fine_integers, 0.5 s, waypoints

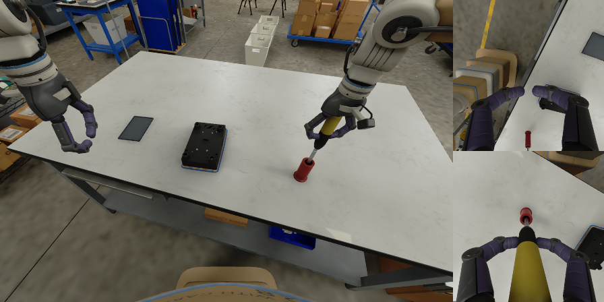R 453 -262 200, 2 4 -100, -9 100 3, 22, tips 0 -21 129, 0 18 131. L 371 291 277, 1 0 -100, 98 19 1, 11, tips 0 14 130, 0 -14 131. Base. Head 0 50. Camera 102 0 569, 64 0 -77, 0 -100 0
45343,-26162,20045,-1421,31147,555,2218,0,-2098,12918,0,1780,13067,37073,29090,27701,19924,24239,76,1082,0,1385,13026,0,-1357,13087,0,0,0,12,8735

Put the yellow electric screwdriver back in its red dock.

45205,-26233,14584,-1411,31157,678,730,0,-223,11641,0,-1030,11160,37073,29087,27697,19925,24241,68,1103,0,1398,13030,0,-1310,13083,0,-3,0,10,8735
